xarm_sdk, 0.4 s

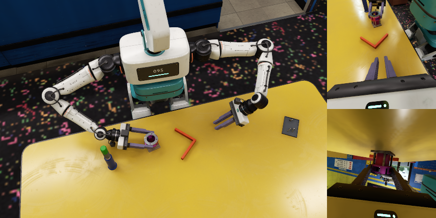R 368 -89 62, 21 95 -23, -98 21 0, 72. L 361 259 89, -4 -69 -72, -100 0 5, 22. Base. Camera 1045 -69 1379, -54 5 -84, 16 99 -5
right.set_servo_cartesian([367.6, -89.0, 61.9, -179.9, 76.7, -102.2])
right.set_gripper_position(476)
left.set_servo_cartesian([360.7, 259.1, 89.4, 175.7, -43.5, -87.3])
left.set_gripper_position(143)
base.move(0.0, 0.0, 0.0)

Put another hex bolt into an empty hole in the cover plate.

right.set_servo_cartesian([367.4, -88.8, 61.9, -180.0, 76.7, -102.2])
right.set_gripper_position(433)
left.set_servo_cartesian([363.3, 357.8, 80.9, 175.5, -33.0, -86.1])
base.move(0.0, 0.1, 0.0)
